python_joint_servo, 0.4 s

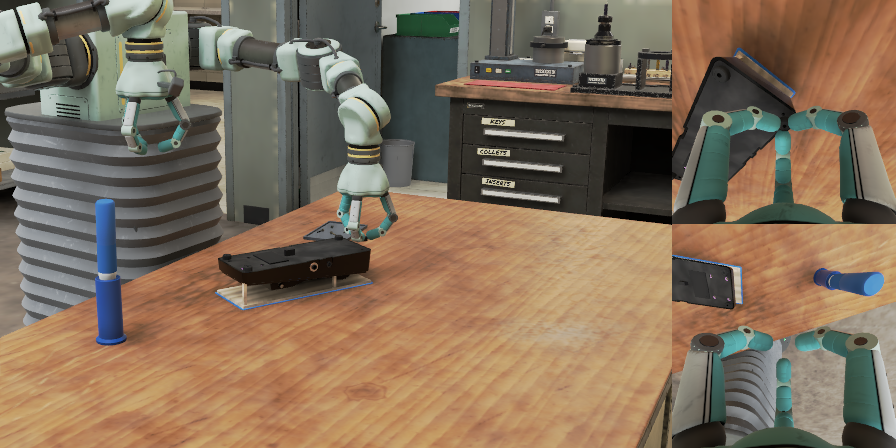R joints 104 62 -85 114 -123 129 -38, 421 -327 284, 0 0 -100, -71 -70 0, 28, tips 0 -22 133, 19 11 132, -19 11 132. L joints 88 1 -108 48 -106 90 64, 621 18 84, 0 0 -100, 71 71 0, 11, tips 0 14 131, 11 -7 131, -11 -8 130. Torso joints 341. Base. Camera 1527 -1461 576, -53 81 -26, 84 55 0
right.servo_j([1.814, 1.080, -1.490, 1.986, -2.152, 2.244, -0.656])
right.gripper.move(0.028)
right.move_thumb(0.000, -0.022, 0.133)
right.move_index(0.019, 0.011, 0.132)
right.move_middle(-0.019, 0.011, 0.132)
left.servo_j([1.541, 0.015, -1.878, 0.832, -1.849, 1.575, 1.117])
left.gripper.move(0.011)
left.move_thumb(0.000, 0.014, 0.131)
left.move_index(0.011, -0.007, 0.131)
left.move_middle(-0.011, -0.008, 0.130)
torso.move(0.341)
base.move(0.000, 0.000, 0.000)

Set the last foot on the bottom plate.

right.move_middle(-0.020, 0.011, 0.133)
left.servo_j([1.523, 0.013, -1.879, 0.829, -1.854, 1.558, 1.125])
left.gripper.move(0.000)
left.move_thumb(0.000, 0.009, 0.129)
left.move_index(0.003, -0.004, 0.125)
left.move_middle(-0.002, -0.004, 0.124)
